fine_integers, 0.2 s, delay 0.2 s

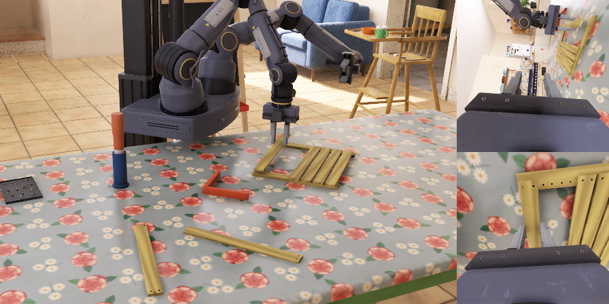R 378 -88 808, 0 0 -100, 100 -4 0, 30. L 521 226 981, 0 -100 0, -1 0 -100, 46. Base. Camera 802 -1833 1446, -30 88 -36, 94 33 2
37794,-8805,80827,22634,21755,-62,3000,52149,22639,98078,86,-22225,22143,4594,0,0,0

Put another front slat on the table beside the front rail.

37762,-8656,79811,22581,21798,-104,2094,52139,22643,98086,70,-22216,22147,4594,1,0,0
